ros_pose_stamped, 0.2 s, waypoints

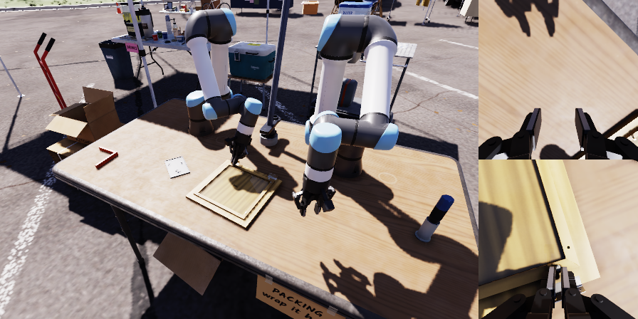R 285 -59 48, 31 -21 -93, -39 -92 8, 6. L 532 361 151, 0 0 -100, 63 -78 0, 40. Camera 1122 430 773, -70 -39 -60, -47 88 -3
right_pose: {position: {x: 0.2848, y: -0.0590, z: 0.0475}, orientation: {x: 0.964, y: -0.188, z: 0.173, w: 0.077}}
right_gripper: {position: 0.0064}
left_pose: {position: {x: 0.5322, y: 0.3607, z: 0.1506}, orientation: {x: -0.943, y: -0.333, z: 0.000, w: 0.001}}
left_gripper: {position: 0.0400}

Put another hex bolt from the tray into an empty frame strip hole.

right_gripper: {position: 0.0125}
left_pose: {position: {x: 0.5322, y: 0.3606, z: 0.1506}, orientation: {x: -0.943, y: -0.333, z: 0.000, w: 0.001}}
